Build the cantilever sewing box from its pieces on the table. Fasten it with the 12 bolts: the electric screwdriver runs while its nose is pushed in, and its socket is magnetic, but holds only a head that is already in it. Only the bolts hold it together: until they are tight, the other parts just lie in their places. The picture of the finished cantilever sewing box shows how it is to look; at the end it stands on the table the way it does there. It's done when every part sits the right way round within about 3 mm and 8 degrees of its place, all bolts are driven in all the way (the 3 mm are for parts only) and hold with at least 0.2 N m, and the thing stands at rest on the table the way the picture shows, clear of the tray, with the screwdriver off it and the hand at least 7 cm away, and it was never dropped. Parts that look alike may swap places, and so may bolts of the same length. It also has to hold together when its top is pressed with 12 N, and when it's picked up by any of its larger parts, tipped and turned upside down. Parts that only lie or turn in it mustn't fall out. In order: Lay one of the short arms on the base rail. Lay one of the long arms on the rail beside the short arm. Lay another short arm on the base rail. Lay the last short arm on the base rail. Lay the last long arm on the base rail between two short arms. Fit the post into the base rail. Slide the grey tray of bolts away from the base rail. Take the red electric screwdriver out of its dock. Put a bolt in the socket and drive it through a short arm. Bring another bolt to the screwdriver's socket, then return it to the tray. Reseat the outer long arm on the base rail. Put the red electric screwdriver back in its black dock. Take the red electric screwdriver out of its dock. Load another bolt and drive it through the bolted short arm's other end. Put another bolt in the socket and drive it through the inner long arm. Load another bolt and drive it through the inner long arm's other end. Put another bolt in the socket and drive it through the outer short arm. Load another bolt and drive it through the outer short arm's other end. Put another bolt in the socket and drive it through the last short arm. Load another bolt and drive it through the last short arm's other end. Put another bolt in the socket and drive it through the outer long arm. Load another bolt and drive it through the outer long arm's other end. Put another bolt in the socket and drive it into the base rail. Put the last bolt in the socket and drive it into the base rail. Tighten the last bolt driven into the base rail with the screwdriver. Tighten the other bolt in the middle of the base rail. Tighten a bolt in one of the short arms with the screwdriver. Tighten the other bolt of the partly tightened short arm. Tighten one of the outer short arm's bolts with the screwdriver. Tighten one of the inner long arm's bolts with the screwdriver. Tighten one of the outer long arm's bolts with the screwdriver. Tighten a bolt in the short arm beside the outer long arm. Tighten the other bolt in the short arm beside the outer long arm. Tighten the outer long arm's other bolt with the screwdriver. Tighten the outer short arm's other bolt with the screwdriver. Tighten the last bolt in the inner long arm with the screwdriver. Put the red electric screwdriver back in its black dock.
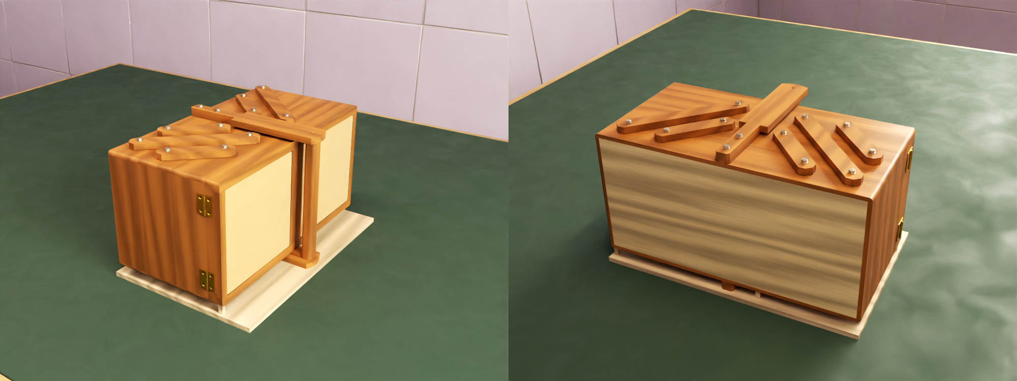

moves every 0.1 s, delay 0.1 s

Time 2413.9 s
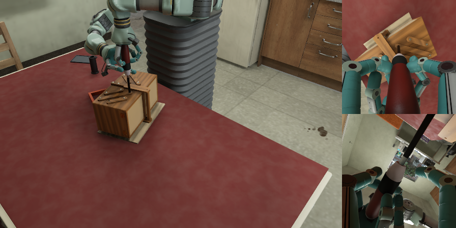C538 R455634505572510432569500573070t500457647i537521647m462522647e406631616 L453630503500600497460497408026t500522631i519490631m483491631e523575509

hold
hold
hold
hold
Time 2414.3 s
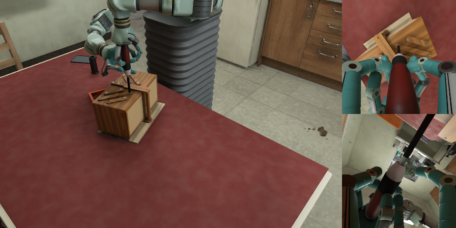C538 R455634505572510432569500573070t500457647i537521647m462522647e406631616 L453630503500600497460497408026t500522631i519490631m483491631e523575509

hold
hold
hold
hold
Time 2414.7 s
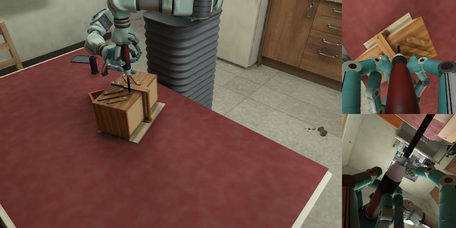C538 R455634505572510432569500573070t500457647i537521647m462522647e406631616 L453630503500600497460497408026t500522631i519490631m483491631e523575509

hold
hold
hold
hold
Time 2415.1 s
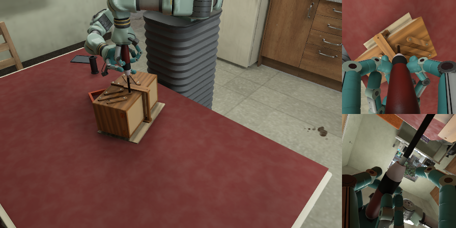C538 R455634505572510432569500573070t500457647i537521647m462522647e406631616 L453630503500600497460497408026t500522631i519490631m483491631e523575509

hold
hold
hold
hold
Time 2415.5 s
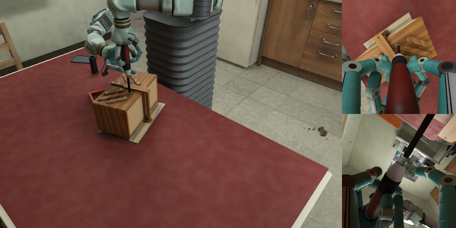C538 R455634505572510432569500573070t500457647i537521647m462522647e406631616 L453630503500600497460497408026t500522631i519490631m483491631e523575509

hold
hold
hold
hold
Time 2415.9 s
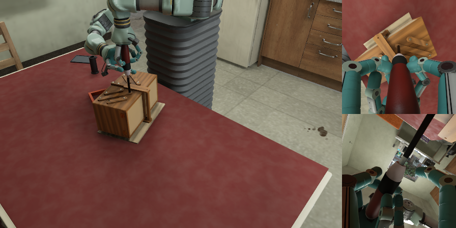C538 R455634505572510432569500573070t500457647i537521647m462522647e406631616 L453630503500600497460497408026t500522631i519490631m483491631e523575509

hold
hold
Lt501484488
Lt501484488
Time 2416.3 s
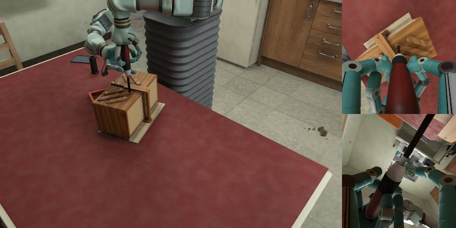C538 R455634505572510432569500573070t500457647i537521647m462522647e406631616 L453630503500600497460497408026t500522631i519490631m483491631e523575509

Lt501484488
Lt501484488
Lt501484488
Lt501484488
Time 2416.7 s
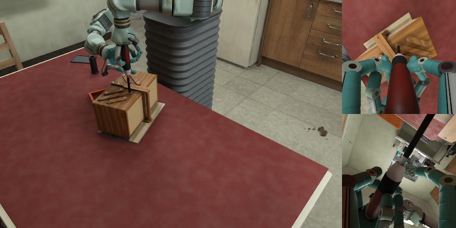C538 R455634505572510432569500573070t500457647i537521647m462522647e406631616 L453630503500600497460497408026t500522631i519490631m483491631e523575509

Lt501484488
Lt501484488
Lt501484488
Lt501484488m514508491
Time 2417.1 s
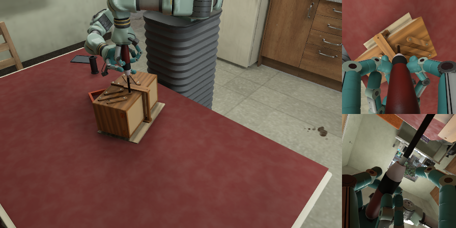C538 R455634505572510432569500573070t500457647i537521647m462522647e406631616 L453630503500600497460497408026t500522631i519490631m483491631e523575509

Lt501484488
Lt501484488
Lt501484488i481515486
Lt501484488
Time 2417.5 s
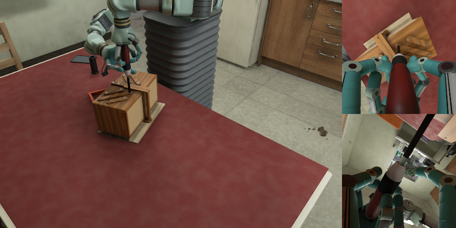C538 R455634505572510432569500573070t500457647i537521647m462522647e406631616 L453630503500600497460497408026t500522631i519490631m483491631e523575509

Lt501484488
Lt501484488
Lt501484488
Lt501484488
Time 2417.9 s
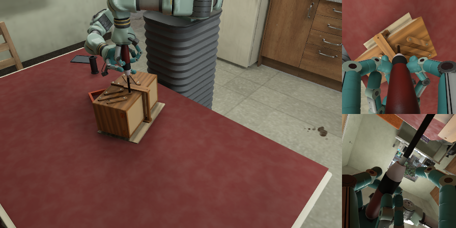C538 R455634505572510432569500573070t500457647i537521647m462522647e406631616 L453630503500600497460497408026t500522631i519490631m483491631e523575509

Lt501484488
Lt501484488m514508490
Lt501484488
Lt501484488
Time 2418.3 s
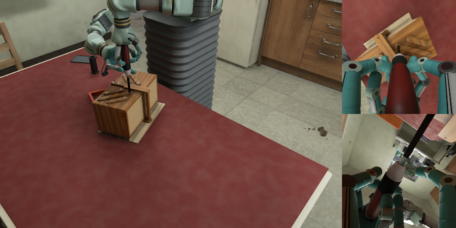C538 R455634505572510432569500573070t500457647i537521647m462522647e406631616 L453630503500600497460497408026t500522631i519490631m483491631e523575509

Lt501484488
Lt501484488i481514485
Lt501484488
Lt501484488
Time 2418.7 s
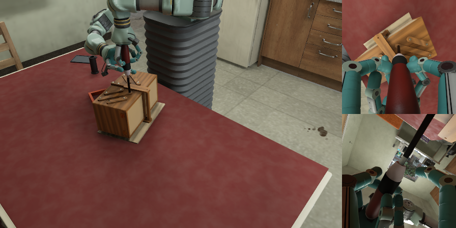C538 R455634505572510432569500573070t500457647i537521647m462522647e406631616 L453630503500600497460497408026t500522631i518490631m483491631e523575509

Lt501484488
Lt501484488
Lt501484488
Lt501484488
